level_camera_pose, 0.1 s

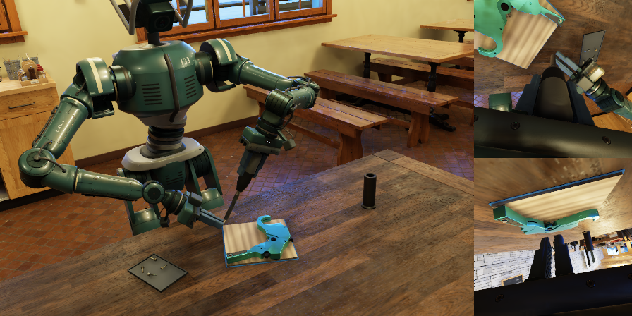R -103 651 1051, 81 58 6, -8 1 100, 7. L -7 499 1061, -46 89 -4, -77 -42 -49, 36. Base. Camera 740, -3 39 92, 100 7 0
R474663513581558506492501600007 L498625515454589496423458451036 B500500500

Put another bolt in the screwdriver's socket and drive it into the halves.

R467661512577564505496497600009 L500622516456590497422460451000
